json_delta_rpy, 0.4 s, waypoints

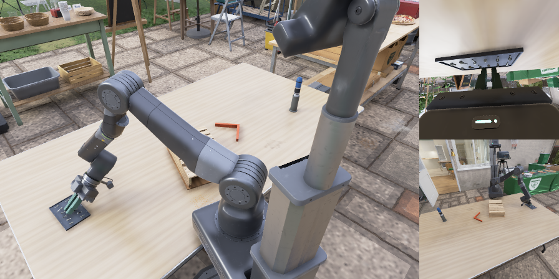R 441 513 789, -21 76 -62, -96 -27 0, 10. Base. Camera -409 348 1645, 71 -36 -61, -45 -89 0

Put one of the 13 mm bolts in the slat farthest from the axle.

{"arm": {"position": {"x": -3.9, "y": 12.0, "z": -11.6}, "rotation": {"roll": -0.1, "pitch": -0.2, "yaw": -0.5}}, "base": {"forward": 0.0, "left": 0.1, "turn_left": 0.0}}
